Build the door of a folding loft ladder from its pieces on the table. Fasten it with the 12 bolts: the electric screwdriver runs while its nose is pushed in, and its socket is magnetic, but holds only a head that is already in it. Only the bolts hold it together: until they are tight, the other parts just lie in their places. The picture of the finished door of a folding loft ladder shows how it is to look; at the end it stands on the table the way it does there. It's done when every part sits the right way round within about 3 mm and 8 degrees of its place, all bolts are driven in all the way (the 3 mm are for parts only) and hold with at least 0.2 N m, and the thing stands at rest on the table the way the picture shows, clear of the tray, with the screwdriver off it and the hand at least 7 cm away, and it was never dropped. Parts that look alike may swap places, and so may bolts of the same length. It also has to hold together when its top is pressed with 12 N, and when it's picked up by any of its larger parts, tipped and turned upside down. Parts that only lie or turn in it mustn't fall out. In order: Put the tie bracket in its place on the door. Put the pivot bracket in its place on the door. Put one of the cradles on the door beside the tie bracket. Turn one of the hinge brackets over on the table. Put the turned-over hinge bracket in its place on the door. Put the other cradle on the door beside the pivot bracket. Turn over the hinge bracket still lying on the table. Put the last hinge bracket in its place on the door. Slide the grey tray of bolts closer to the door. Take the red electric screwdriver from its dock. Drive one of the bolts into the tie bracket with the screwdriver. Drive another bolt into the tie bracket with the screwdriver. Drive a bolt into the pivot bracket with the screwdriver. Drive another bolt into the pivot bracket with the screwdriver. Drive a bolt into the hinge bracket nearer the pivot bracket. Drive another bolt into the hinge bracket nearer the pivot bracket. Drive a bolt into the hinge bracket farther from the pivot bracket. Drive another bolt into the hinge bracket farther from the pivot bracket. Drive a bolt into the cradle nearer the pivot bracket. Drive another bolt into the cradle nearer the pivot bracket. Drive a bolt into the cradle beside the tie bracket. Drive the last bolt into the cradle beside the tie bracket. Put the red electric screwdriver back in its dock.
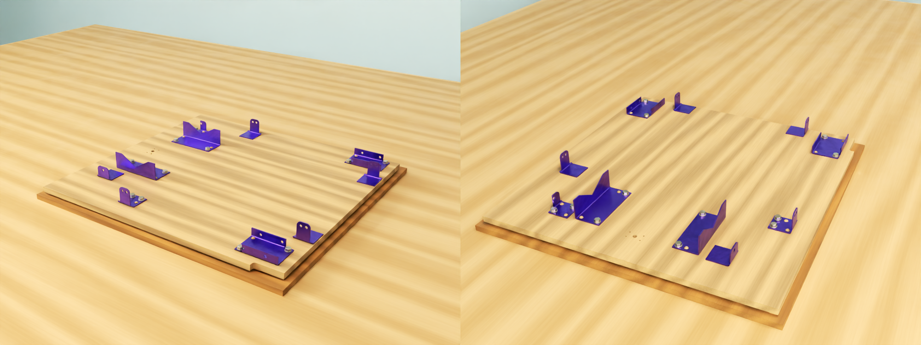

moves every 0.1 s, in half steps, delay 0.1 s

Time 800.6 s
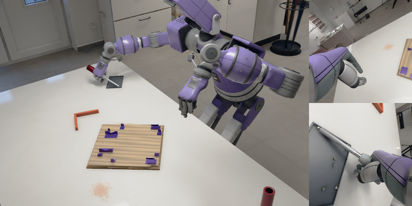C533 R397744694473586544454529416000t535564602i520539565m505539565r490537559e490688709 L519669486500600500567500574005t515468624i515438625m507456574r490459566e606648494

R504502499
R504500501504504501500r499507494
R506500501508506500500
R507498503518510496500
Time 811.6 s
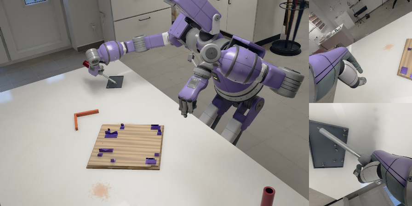C533 R400727700521532592448584484000t535564602i520540565m505539565r490537559e467684687 L519669486500600500567500574005t515468624i515438625m507456574r490459566e606647494

R473464428502482508500
R471458412502478508500e480482476
R473458402500472510500
R476460397500470510500
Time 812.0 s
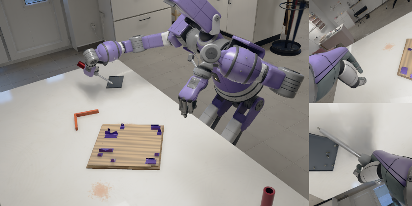C533 R393719684507531595446581477000t535564602i520540565m505539565r490537559e464682682 L519669486500600500567500574005t515468624i515438625m507456574r490459566e606648494

R481464393500470510500
R486466394500470510500
R492468395498468511500
R496468394499468513500
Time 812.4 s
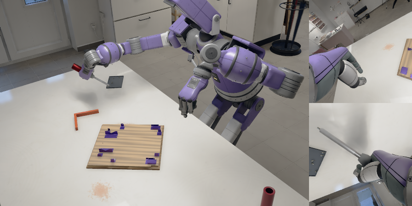C533 R389712662483530594447578466000t535564602i520540565m505539565r490537559e460682676 L519669486500600500567500574005t515468624i515438625m507456574r490459566e606648494

R498470394497468513500
R501472391496468511500m500508494
R506474392496466511500i501506493
R508472393496466511500
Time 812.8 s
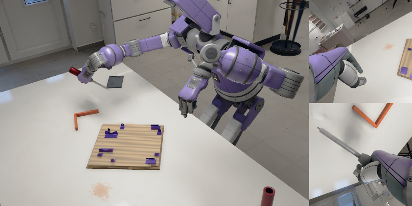C533 R388706639459528587450573453000t535564602i520540565m505539565r490537559e458682669 L519669486500600500567500574005t515468624i515438625m507456574r490459566e606648494

R513474396494466512500
R515476396494466510500
R518478393492464510500
R522476390492464510500e496498466
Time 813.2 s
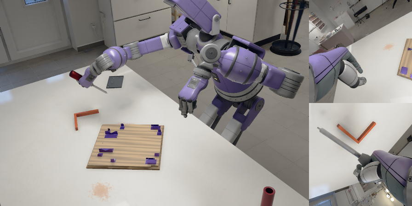C533 R390701616437527573458567439000t535564602i520540565m506539565r490537558e457683661 L519669486500600500567500574005t515468624i515438625m507456574r490459566e606648494

R527478393492464510500
R529480395490462511500
R532484398490462509500m500508495
R533480402490462509500
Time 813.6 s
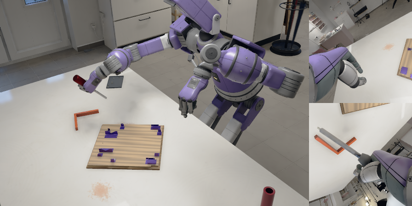C533 R395697592418524551471560426000t535564602i520540565m506539565r490537558e456684654 L519669486500600500567500574005t515468624i515438625m507456574r490459566e606647494

R537480401490460509500e499500478
R540482398487458507500
R542484400487458505500r499507495
R545486401487458505500
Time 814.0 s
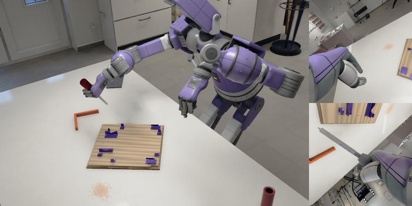C533 R402693570405522524491553416000t535564602i520540565m506539565r490537558e456685649 L519669486500600500567500574005t515468624i515438625m507456574r490459566e606647494

R548488405485458506500e504506481
R551490408484456504500
R553490410484454502500
R557492411484454502500e502506483
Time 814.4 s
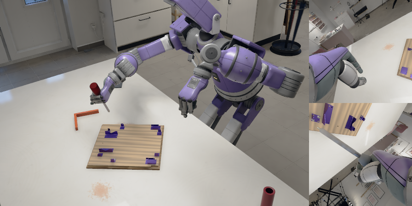C533 R413690549402519492516545412000t535564602i520540565m506539565r490537559e457686644 L519669486500600500567500574005t515468624i515438625m507456574r490459566e606647494

R560492412484454500500
R561494416483452498500
R564498413483450498500e502500481
R564502413483448496500
